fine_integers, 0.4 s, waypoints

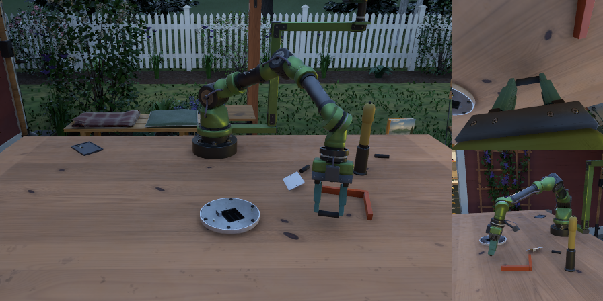R 507 296 51, 23 -5 -97, 30 95 2, 48. Camera 1311 31 539, -92 1 -38, 1 100 0
50732,29634,5070,4401,28743,-173,4802

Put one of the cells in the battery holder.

49259,15471,6583,11382,27915,493,4361
